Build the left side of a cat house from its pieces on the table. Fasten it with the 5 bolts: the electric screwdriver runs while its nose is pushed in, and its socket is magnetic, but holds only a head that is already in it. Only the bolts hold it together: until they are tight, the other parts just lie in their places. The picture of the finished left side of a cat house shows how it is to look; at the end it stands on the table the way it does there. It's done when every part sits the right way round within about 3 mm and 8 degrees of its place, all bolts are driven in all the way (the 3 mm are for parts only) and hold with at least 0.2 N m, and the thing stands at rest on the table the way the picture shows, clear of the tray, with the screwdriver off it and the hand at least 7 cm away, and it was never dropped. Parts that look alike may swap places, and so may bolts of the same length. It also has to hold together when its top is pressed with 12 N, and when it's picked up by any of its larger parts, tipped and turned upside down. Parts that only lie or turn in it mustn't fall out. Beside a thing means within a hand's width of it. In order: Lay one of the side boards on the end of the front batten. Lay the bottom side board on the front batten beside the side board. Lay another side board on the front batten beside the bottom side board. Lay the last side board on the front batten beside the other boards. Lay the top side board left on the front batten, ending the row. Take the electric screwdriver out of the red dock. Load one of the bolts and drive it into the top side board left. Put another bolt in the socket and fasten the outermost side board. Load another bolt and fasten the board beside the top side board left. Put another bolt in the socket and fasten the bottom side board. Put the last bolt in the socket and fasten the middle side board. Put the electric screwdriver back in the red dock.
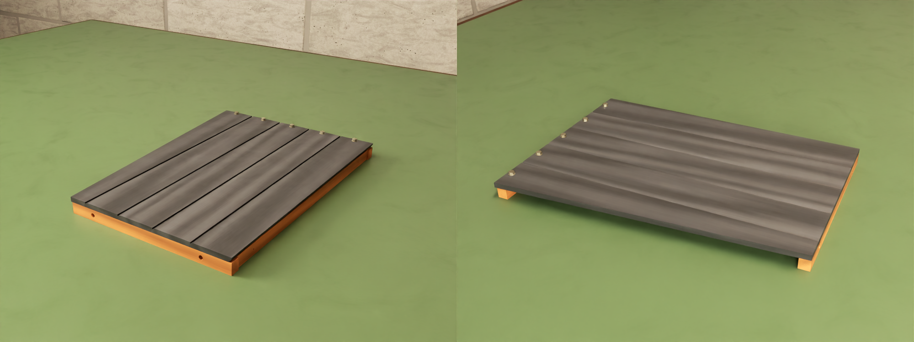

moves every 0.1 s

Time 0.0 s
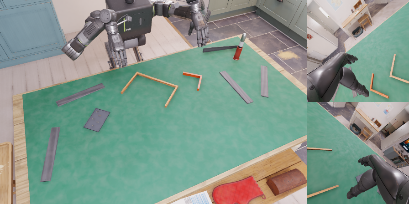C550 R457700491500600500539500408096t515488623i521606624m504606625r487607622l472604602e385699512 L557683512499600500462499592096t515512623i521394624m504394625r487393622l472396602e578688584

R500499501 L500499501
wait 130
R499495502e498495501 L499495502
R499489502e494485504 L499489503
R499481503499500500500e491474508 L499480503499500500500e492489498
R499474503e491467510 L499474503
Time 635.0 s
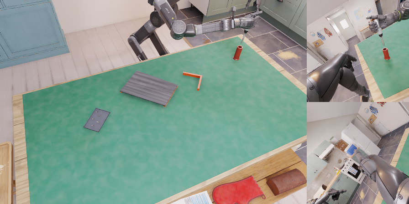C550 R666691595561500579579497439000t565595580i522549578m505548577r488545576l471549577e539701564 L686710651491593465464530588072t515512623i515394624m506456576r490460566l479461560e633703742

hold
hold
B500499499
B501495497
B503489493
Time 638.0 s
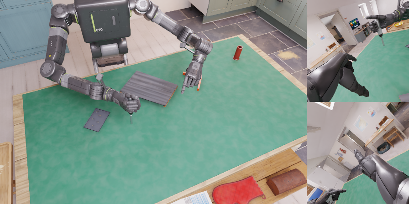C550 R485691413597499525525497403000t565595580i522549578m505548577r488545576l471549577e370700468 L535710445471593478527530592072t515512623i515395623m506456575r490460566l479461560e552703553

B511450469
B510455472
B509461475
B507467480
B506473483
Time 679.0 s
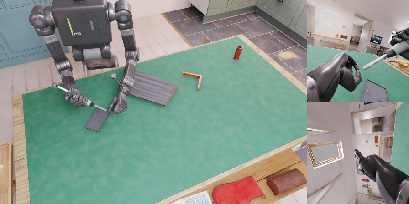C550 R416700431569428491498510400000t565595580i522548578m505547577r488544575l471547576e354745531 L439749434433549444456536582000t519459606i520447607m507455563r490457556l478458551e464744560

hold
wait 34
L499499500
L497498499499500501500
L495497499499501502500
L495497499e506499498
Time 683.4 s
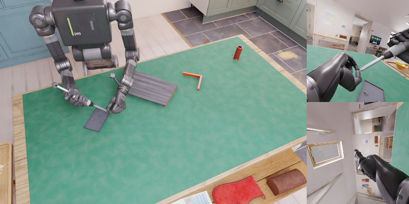C550 R415700431570429491497509400000t565595580i522548578m505547577r488544575l471547576e354745531 L437747434432547444456535583000t518459606i519447607m507455563r490457556l478458551e465744560

Rm500500497
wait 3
L501498499
L502497499500499499500
L502498498
Rm500500496 L499500498
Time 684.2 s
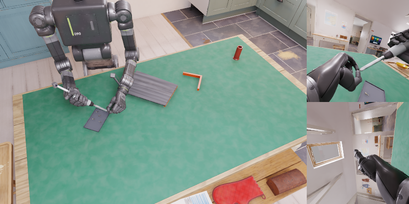C550 R416700431569429492497509400000t565595580i522548577m505547577r488544575l471547576e354745531 L437747434433548443456536582000t519459606i519447607m507455563r490457556l478458551e464744559

hold
L497500500
L497500502
L497501503
L497500502
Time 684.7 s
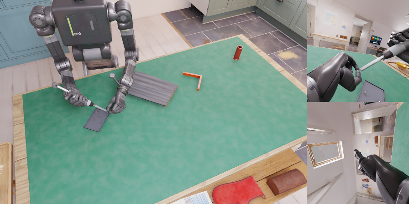C550 R416700431570429492497509400000t565595580i522548577m505546576r488544575l471547576e354745531 L437748434433548443456536582000t519459606i519447607m507455563r490457556l478458551e464744560

Rr500500498 L498499502
L499498502
L500497502
Rr500500497 L501497501
Rl500499499 L501497500
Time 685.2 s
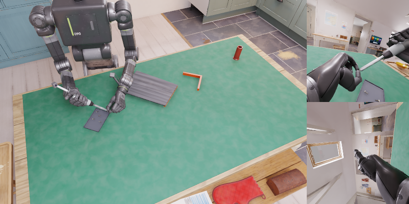C550 R416700431570429491498510401000t565595580i522548577m505546576r488544575l471547576e353745531 L437747435433548443456536582000t518459606i519447607m507455563r490457556l478458551e464744561

Ri500500497 L500497499
Rr500500497 L500497498
L500498497
L500499497
Ri501500497 L498500498
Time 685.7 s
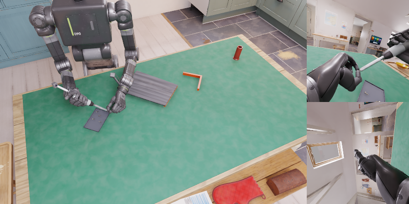C550 R416700431569429491498510400000t565595580i522548577m505546576r488543575l471546576e354745531 L437747434433548443456536582000t519459606i519447607m507455563r490457556l478458551e464744560

L497500500501501500500
L497499500504504501500e514499495
Rr500500497 L498499499507507501500e529497489
Ri500500497 L500498498509509501500
L500498499510510501500
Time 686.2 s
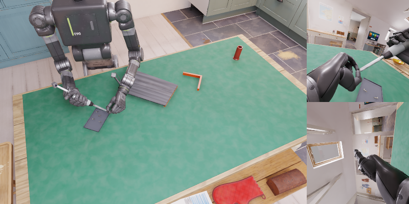C550 R416700431570429491497509400000t565595580i522548577m505546576r488543574l471546575e354745531 L436747435428551453462529588000t518459606i519447607m507455563r490457556l478458551e473743557

L500498499510510502500
L500498499510510502500
L501500499510510501500
L501500498509510501500
L501500499506506500500
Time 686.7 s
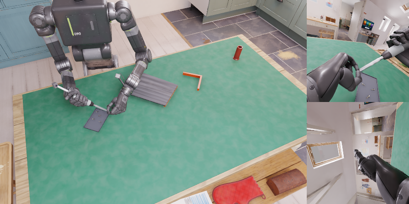C550 R416700431570429491497510400000t565595580i522548577m505546576r488543574l471546575e354745531 L436748435420555475478512597000t519459606i520447607m507455563r490457556l478458551e485740547

L500500500503503500500
Rr500500497
L500499500500500500500
hold
L500500499
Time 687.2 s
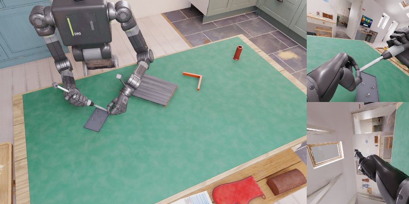C550 R416700431569428491498509400000t565595580i522548577m505546576r489543574l471546575e354745531 L436748435420555478480510598000t519459606i520447607m507455563r490457556l478458551e487739546

Ri500500497
hold
hold
hold
L500500500
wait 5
L499499500
hold
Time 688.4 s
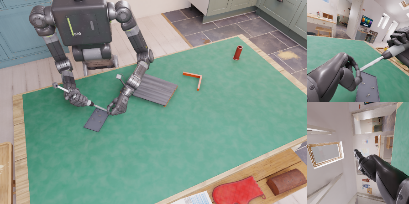C550 R416700431569428491497509400000t565595580i522547577m505546576r489543574l471546575e355745531 L436748435420555478480510598000t520459606i520447607m507455563r490457556l478458551e487739546

L498499500
hold
hold
Rm500500496
hold
Lt501486491
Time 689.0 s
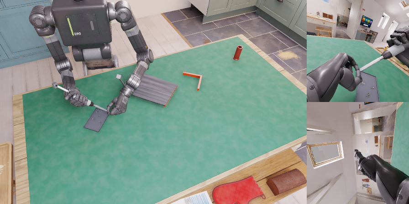C550 R416700431569429492497509400000t565595580i522547577m505545576r489543574l471546575e354745531 L436748435420555478480510598000t520459606i520447607m507455563r490457556l478458551e487739546

Ri500500497r500500497
hold
hold
hold
Rr500500497
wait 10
Lt500487491i502511492
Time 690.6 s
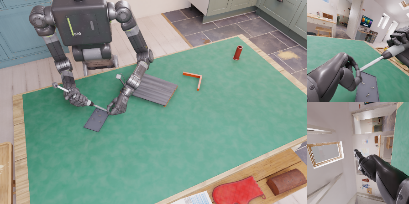C550 R416700431569429492497509400000t565595580i522547577m505545576r489542574l471546575e354745531 L436748435420555478480510598000t519459606i519447607m507455563r490457556l478458551e487739546

Lt500494496i501506496
Lt500501500i500501500
Li500499500
Lt500502500i500498500
Rr500500497l500499499 Lt500502500i500497500
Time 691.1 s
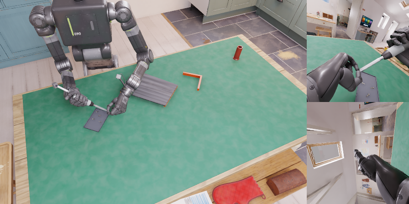C550 R416700431569429491497509400000t565595580i522547577m505545576r489542574l471546575e354745531 L436748435420555478480510598000t519461606i519446607m507455563r490457556l478458551e487739546

Lt501504500i500496500
Ri500500497 Lt501504500
hold
Lt499502500i499498500m500501502r500501502l500501501
Rm500500496 Lt499500500i499499500m500501504r500501504l500501503
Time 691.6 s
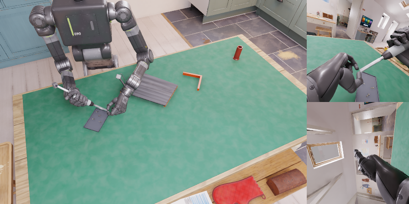C550 R416700431569429491498510400000t565595580i522547576m505545575r489542574l471545575e354745531 L436748435420555478480510598001t519465606i519442607m507456564r490458557l478459551e487739546

L500499500i499499500m500501506r500501504l500501503
L501499500t499500500i500499500m500500506
Rr500500497 L505499501t499501500i500498500m500500503r500500502l501501505
L508500501m500500502r500500502
Ri500500497 L512499503t499502500m500500502l500500503
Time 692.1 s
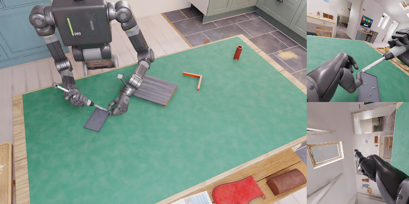C550 R416700431569428491498510400000t565595580i522547576m505544575r489542573l471545575e354745531 L438748435420555478480510597003t518466606i518440607m507457570r490459561l479460557e488739546

L514497504m500500504r500500502l500500502
L514496504r500500502
L511496503i500500501r500500502
R499499500 L506497502r500500502
Ll501501501
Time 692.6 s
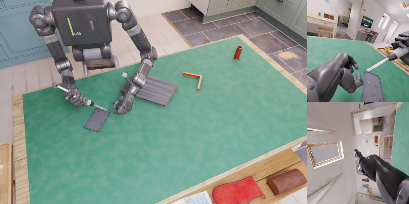C550 R416700431569429491498510400000t565595580i522546576m505544575r489542573l471545575e354745531 L444746437420555478480510597004t518467606i518439608m507457574r490459564l478460559e493737549

Lr500501501
Lr500501501
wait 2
B497498504
B488491515
L499499501 B476480530
B465470543
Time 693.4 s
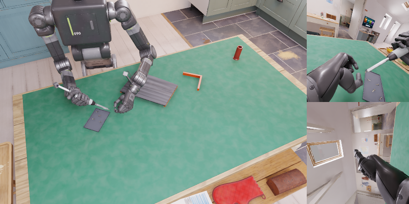C550 R418701434570429494502510401000t565595580i522546576m505544575r489542573l471545575e351745533 L445747442420555475476509597004t518467606i518439608m507457574r490460566l479461560e489737556

B458464552
B455461556
B458464553
B465470545
B475479531
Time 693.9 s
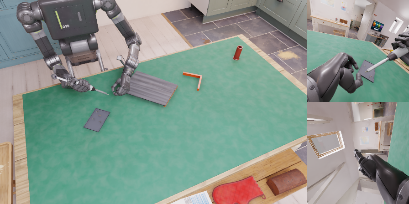C550 R414699459569428507520509402000t565595580i522546576m505544575r489541573l471545575e333745542 L440746471427555460459511591004t518467606i518439608m507457574r490460566l479461560e464737590

B488490516
hold
hold
hold
hold
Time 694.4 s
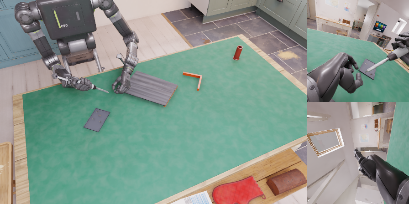C550 R415700460570429509522510403000t565595580i522546576m505544575r489541573l471545575e330745542 L441747473427555459457510590004t518467606i518439608m507457574r490460566l479461560e460736594

hold
hold
hold
hold
hold
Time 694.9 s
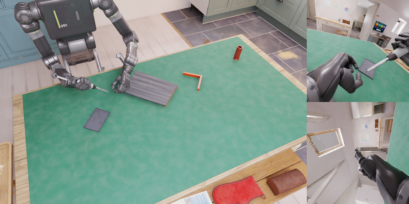C550 R414700461569429509522510403000t565595580i522546576m505544575r489541573l471545575e330745542 L440746474428555459457510590004t518467606i518439608m507457574r490460566l479461560e460736594

hold
hold
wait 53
R501499502499499501500 L501500502500500499500
R506499507498497502500e490501491 L504501506501501498500
R514499516495494505500 L508502511502503496500
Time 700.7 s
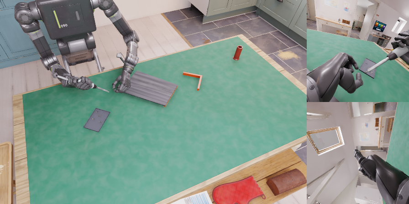C550 R416700463571430512525508403000t565595580i522546576m505544575r489541573l471545575e329745541 L442747476428557460458510590004t518467606i518439608m507457574r490460566l479461560e461736595

R523499526492490508500 L512503516504505494500
R530498533489488511500 L517503521505506492500
R534497537488486512500 L519503525505506490500
R536496539488485512500 L520503525505506490500
R537496541488485512500 L519504525506507490500
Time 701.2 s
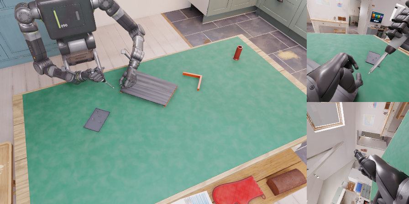C550 R434700482576449540546497411000t565595580i522546576m505544575r489541573l471545575e322744528 L451750487435570472468509594004t518467606i518439608m507457574r490460566l479461560e471729602

R539497542487486513500 L520504525506507490500
R539496541487486513500 L520504525505507491500
R538497540487485513500 L519506524505507491500
R535500538487485513500 L517509523506507490500
R531508533487485513500 L513511519506507490500
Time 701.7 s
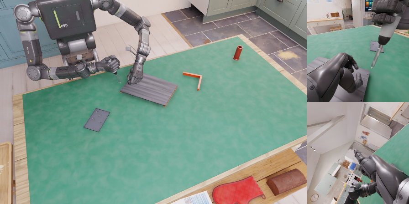C550 R453701504570476568568492427000t565595580i522546576m505544575r489541573l471545575e326734503 L461754500445582486481504598004t518467606i518439608m507457574r490460566l479461560e480718610

R527517525487486513500 L508513513505506491500
R519521516489488511500e518471468 L504514507504505492500
R510520508492492507500 L501511502503504494500
R503516503496496504500 L499507500
R500511501 L499502500501501499500
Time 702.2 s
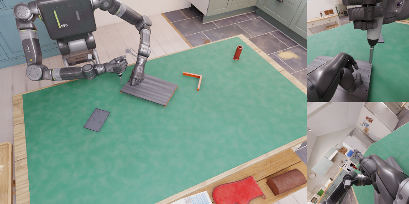C550 R460712511561494579579493439000t565595580i522546576m505544575r489541573l471545575e333724491 L463760503453588494488500599004t518467606i518439608m507457574r490460566l479461560e482716609

R499504501
R499501500 L499499500
hold
R499499500499500501500
R499498500
R499498500499500500500
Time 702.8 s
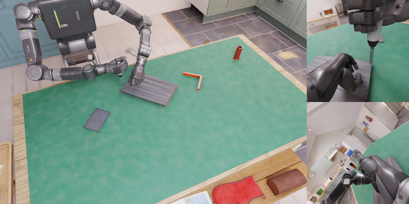C550 R460713511561495579579493439000t565595580i522546576m505544575r489541573l471545575e333724491 L463760503453588495488500599004t518467606i518439608m507457574r490460566l479461560e482716609

hold
hold
hold
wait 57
R499499499
R499500499
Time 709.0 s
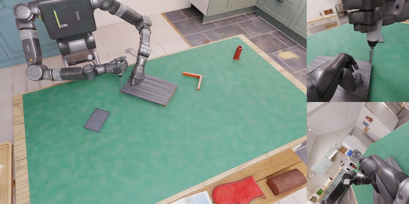C550 R460713511561495579579493439000t565595580i522546576m505544575r489541573l471545575e333725492 L463760503453588494488500599004t518467606i518439608m507457574r490460566l479461560e482716609

R500502498
R500503499
R499503500
R499503500
R499503499
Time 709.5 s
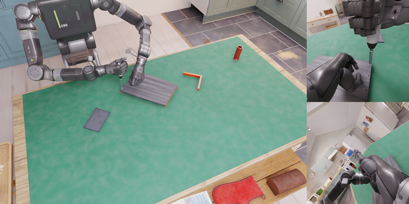C550 R460715511561495579579493439000t565595580i522546576m505544575r489541573l471545575e333726493 L463760503453588494488500599004t518467606i518439608m507457574r490460566l479461560e482716609

R499503499
R499503500
hold
hold
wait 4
R499500500m500500498r500500498l500500498
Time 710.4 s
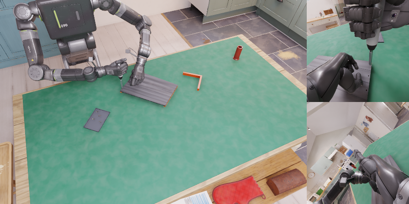C550 R460716511561495579579493439000t565595580i522546576m505544575r489541573l471545575e333727494 L463760503453588494488500599004t518467606i518439608m507457574r490460566l479461560e482716609

R498503500
R498505501i500500496m500501495r500500497
R499506501
R500505501r500500496
R501506501m500501495
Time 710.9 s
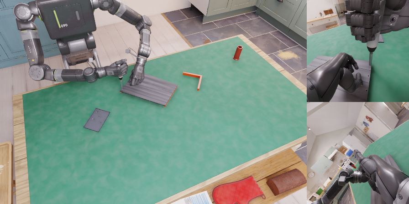C550 R460718511561495579579492439000t565595580i522546576m505544575r489541573l471545574e333728496 L463760503453588494488500599004t518467606i518439608m507457574r490460566l479461560e482716609

R500506500
hold
R499504499m500501495l500499499
hold
Ri500500496
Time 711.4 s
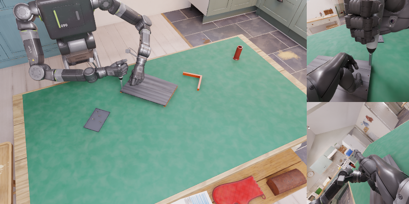C550 R460719512561497579579492439000t565595580i522546576m505544574r489541573l471544574e334728496 L463760503453588494488500599004t518467606i518439608m507457574r490460566l479461560e482716609

hold
R500504499l500500498
Rm500501495
R499505499
hold
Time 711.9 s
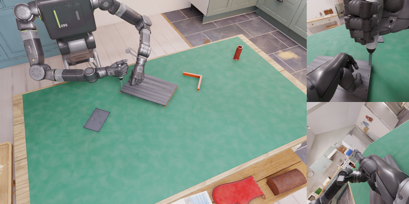C550 R461719512561497579579492439000t565595580i522545575m505543574r489540572l471544573e334728496 L463760503453588494488500599004t518467606i518439608m507457574r490460566l479461560e482716609

hold
R499504499
hold
hold
R498504499
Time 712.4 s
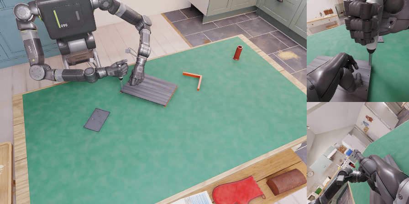C550 R461719512561497579579492439000t565595580i522545575m505543574r489540572l471544573e334728496 L463760503453588494488500599004t518467606i518439608m507457574r490460566l479461560e482716609

hold
R499504499
hold
hold
hold
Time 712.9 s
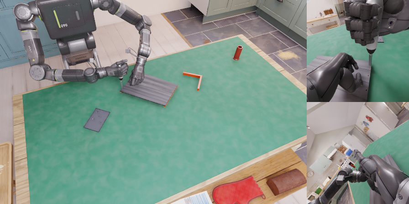C550 R461720512561497579579492439000t565595580i522545575m505543574r489540572l471544573e334728497 L463760503453588494488500599004t518467606i518439608m507457574r490460566l479461560e482716609

R498504499
hold
hold
R499504499
hold
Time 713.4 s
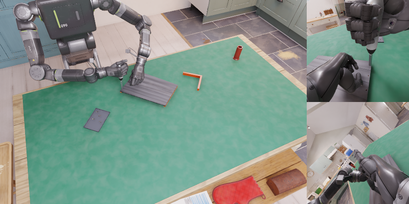C550 R460720512561497579579492439000t565595580i522545575m505543574r489540572l471544573e334728497 L463760503453588494488500599004t518467606i518439608m507457574r490460566l479461560e482716609

R500505500
hold
hold
Rm500501495r500500496
hold
